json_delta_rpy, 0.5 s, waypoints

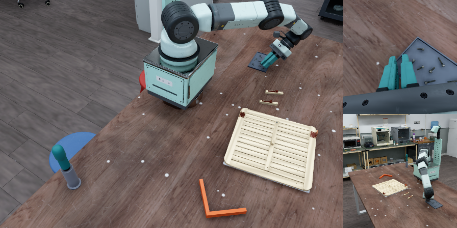R 254 386 34, -42 -55 -72, -79 61 0, 11. Camera 485 -836 903, -37 57 -73, 84 54 0

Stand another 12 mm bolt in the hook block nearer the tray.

{"arm": {"position": {"x": -2.0, "y": 0.6, "z": -14.6}, "rotation": {"roll": 0.3, "pitch": 0.2, "yaw": 0.0}}}
